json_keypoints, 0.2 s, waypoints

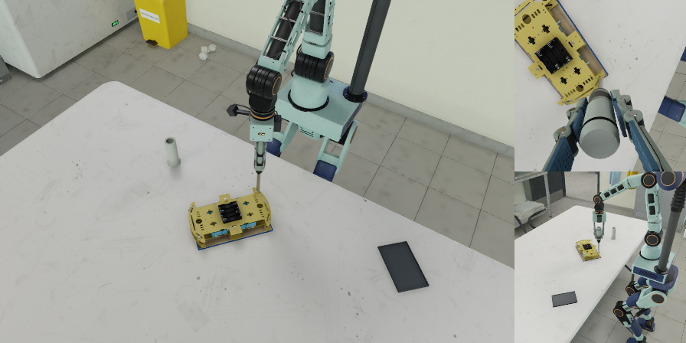R 421 29 963, 0 0 -100, -87 -50 0, 34. Base. Camera 1087 396 1830, -55 -31 -77, -52 85 3
{"arm": {"points": [421.4, 29.2, 1083.3, 444.6, 42.8, 963.2, 397.6, 15.6, 963.4]}, "base": [0.0, 0.0, 0.000]}

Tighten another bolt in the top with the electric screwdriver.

{"arm": {"points": [422.2, 30.6, 1080.3, 439.3, 40.9, 960.3, 404.9, 21.0, 960.3]}, "base": [-0.1, 0.1, 0.000]}
